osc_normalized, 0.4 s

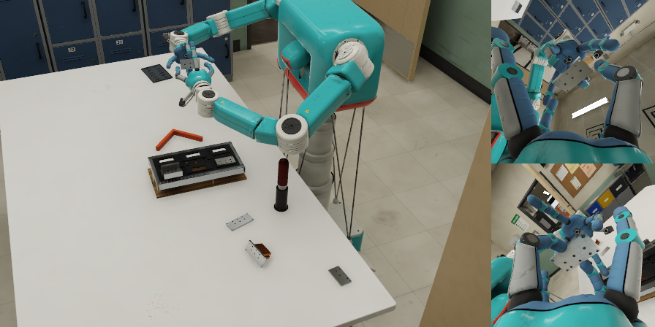R 497 -21 358, 1 100 9, 0 9 -100, 31, tips 0 -21 110, 75 0 122, 0 23 110, -75 0 122. L 496 5 357, 0 -100 9, 100 0 -1, 82, tips 0 48 123, 96 0 109, 0 -47 123, -96 0 109. Base. Camera 818 1650 1233, -24 -76 -61, -96 29 1

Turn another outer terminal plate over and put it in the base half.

[0.001, 0.003, 0.002, 0.000, 0.000, 0.000, 0.75, 0.000, 0.000, 0.000, 0.000, 0.000, 0.000, 0.000, 0.000, 0.000, 0.000, 0.000, 0.000, 0.005, -0.067, -0.010, -0.025, -0.001, -0.023, 0.03, 0.000, -0.011, -0.001, -0.001, 0.000, 0.001, 0.000, 0.005, -0.001, 0.001, 0.000, 0.001, 0.000, 0.000, 0.000]
